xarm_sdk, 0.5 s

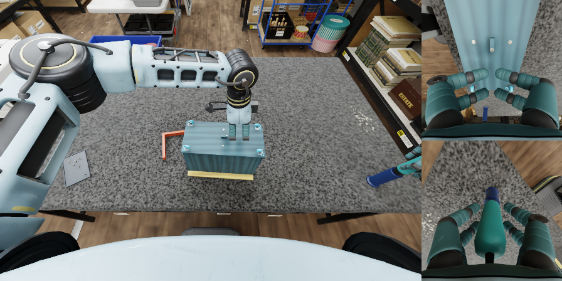R 344 -663 928, 0 -1 -100, -70 71 -1, 39, tips 19 -27 132, 19 28 131, -19 28 131, -19 -28 131. L 435 -93 991, -1 -14 -99, 100 -7 0, 8, tips 19 12 110, 19 -12 110, -19 -12 109, -19 12 109. Base. Head 0 58. Camera 122 -3 1436, 53 0 -85, 0 -100 0
right.set_servo_cartesian([344.2, -663.4, 928.0, -179.6, -0.1, -135.5])
right.set_gripper_position(293)
right.move_thumb(18.6, -26.9, 131.5)
right.move_index(18.6, 27.8, 131.5)
right.move_middle(-18.6, 28.1, 130.9)
right.move_ring(-18.6, -27.9, 131.2)
left.set_servo_cartesian([435.2, -92.8, 990.7, 180.0, 8.0, 85.9])
left.set_gripper_position(60)
left.move_thumb(18.6, 12.1, 109.5)
left.move_index(18.6, -12.0, 109.7)
left.move_middle(-18.6, -12.1, 109.3)
left.move_ring(-18.6, 12.2, 109.3)
base.move(0.0, 0.0, 0.0)
head.move(0.1, 58.1)

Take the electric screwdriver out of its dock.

right.set_servo_cartesian([344.4, -663.9, 924.8, -179.6, -0.1, -135.5])
right.set_gripper_position(273)
right.move_thumb(18.5, -26.4, 131.4)
right.move_index(18.6, 26.8, 131.2)
right.move_middle(-18.6, 26.0, 130.8)
right.move_ring(-18.6, -26.7, 130.9)
left.set_servo_cartesian([435.3, -92.9, 990.6, 180.0, 8.0, 85.9])
left.set_gripper_position(61)
left.move_thumb(18.6, 11.3, 109.4)
left.move_index(18.6, -11.3, 109.6)
left.move_middle(-18.6, -11.6, 109.1)
left.move_ring(-18.6, 12.3, 109.3)
